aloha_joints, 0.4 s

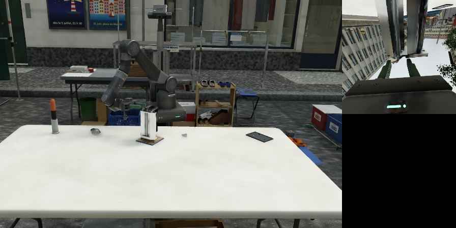R joints 61 56 86 82 104 37, 438 -255 976, 72 69 12, -69 72 -1, 43. Torso joints 445. Base. Camera 2240 -551 1518, -92 25 -31, 25 97 2
[1.061, 0.986, 1.499, 1.436, 1.820, 0.639, 0.39, 0.445, 0.000, 0.000, 0.000]

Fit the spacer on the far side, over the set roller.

[1.078, 0.878, 1.506, 1.380, 1.772, 0.717, 0.41, 0.445, 0.000, 0.000, 0.000]
